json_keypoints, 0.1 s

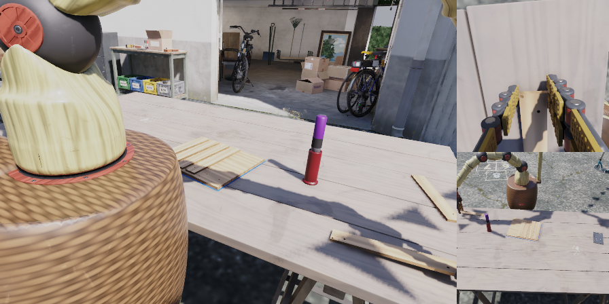R 343 -647 43, 0 0 -100, -100 3 0, 38. Base. Camera -222 -411 437, 82 41 -41, 46 -89 4
{"arm": {"points": [343.7, -647.9, 162.9, 372.0, -648.3, 42.7, 314.2, -646.5, 43.0]}, "base": [0.0, 0.0, 0.000]}

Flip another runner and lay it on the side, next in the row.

{"arm": {"points": [344.8, -648.9, 198.4, 372.4, -649.1, 78.3, 315.9, -647.4, 78.6]}}
